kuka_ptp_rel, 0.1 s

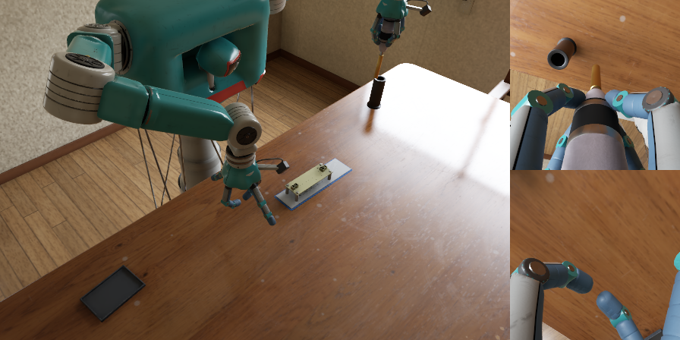R joints 101 57 -105 111 -80 63 -21, 430 -200 119, -1 1 -100, 0 -100 -1, 10, tips 0 -12 111, 95 0 110, 0 12 111, -94 0 110. L joints 72 105 -59 116 -69 92 2, 351 450 264, -1 -2 -100, 89 -46 0, 26, tips 0 21 121, 20 0 122, 0 -19 122, -19 0 122. Torso joints 397. Base. Camera 917 -643 816, -52 52 -67, 70 71 1

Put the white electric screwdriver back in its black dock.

R: PTP_REL {A1 -0.02, A2 -0.01, A3 0.00, A4 -0.06, A5 0.02, A6 0.00, A7 -0.05}
R: GRIP(10.4)
L: PTP_REL {A1 -1.36, A2 1.82, A3 -0.74, A4 -0.88, A5 -0.39, A6 -1.16, A7 -3.03}
L: GRIP(11.5)
